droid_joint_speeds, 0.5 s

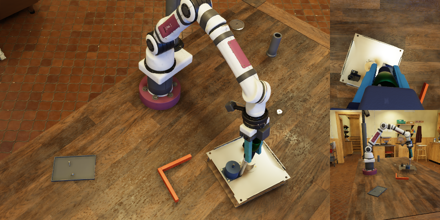R joints 10 29 87 -14 59 -23, 487 -81 967, 24 -2 -97, -7 -100 0, 34. Camera 673 -657 1880, -42 44 -79, 70 71 2

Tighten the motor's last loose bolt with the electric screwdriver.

[0.00, 0.02, 0.02, 0.02, -0.05, 0.01, 0.70]
